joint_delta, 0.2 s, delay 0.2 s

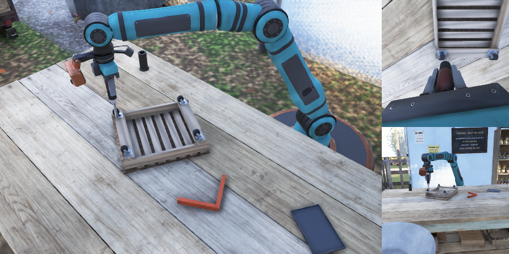R joints 34 27 64 0 88 -18, 780 -476 198, 0 0 -100, 27 96 0, 30. Base. Camera 1260 389 889, -52 -52 -68, -69 72 -1

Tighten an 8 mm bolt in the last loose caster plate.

R500500504500496500470 B500500500
